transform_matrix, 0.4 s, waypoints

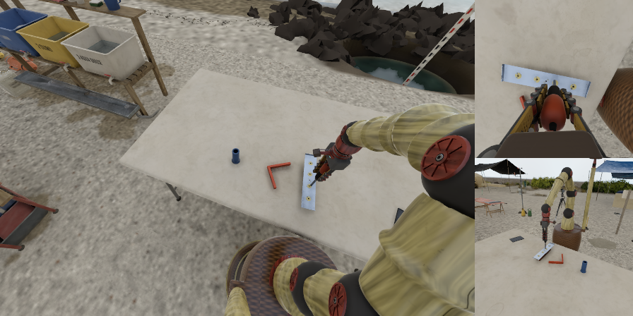R 453 -102 170, 1 1 -100, -99 -14 -1, 31. Base. Camera 41 202 874, 52 8 -85, 16 -99 0
matrix: 0.143 -0.990 0.014 0.453 -0.990 -0.143 0.007 -0.102 -0.005 -0.015 -1.000 0.170; gripper: 0.031
base: 0.000 0.000 0.000

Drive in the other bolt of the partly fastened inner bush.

matrix: 0.143 -0.990 0.013 0.451 -0.990 -0.143 0.006 -0.102 -0.004 -0.014 -1.000 0.162; gripper: 0.015
